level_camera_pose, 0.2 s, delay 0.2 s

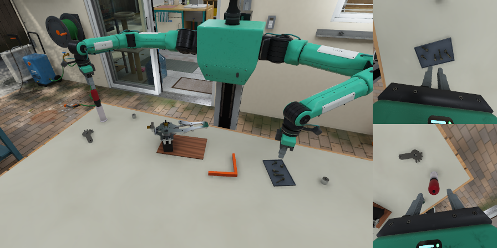R -562 499 1042, 0 100 1, -62 -1 78, 62. L 392 628 596, 0 100 0, -40 0 -92, 14. Base. Camera 1510, -2 61 79, 100 3 0
R360625510500600501438499578062 L598657399500600500460500408014 B500500500

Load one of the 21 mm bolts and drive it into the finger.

R360627510500600501438499578062 L598658399500600501444500417012
